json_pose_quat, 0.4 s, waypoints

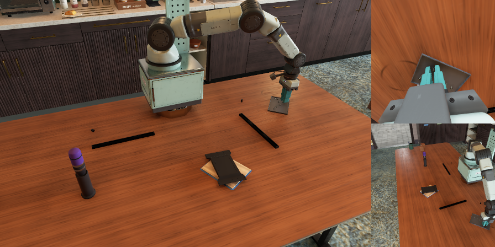R 168 556 786, 0 0 -100, 99 -11 0, 11. Camera 1099 -329 1505, -76 28 -59, 35 94 -1
{"arm": {"position": [0.168, 0.556, 0.786], "rotation": [0.000, 0.744, 0.668, 0.002], "gripper": 0.011}}

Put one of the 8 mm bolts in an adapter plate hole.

{"arm": {"position": [0.168, 0.555, 0.773]}}
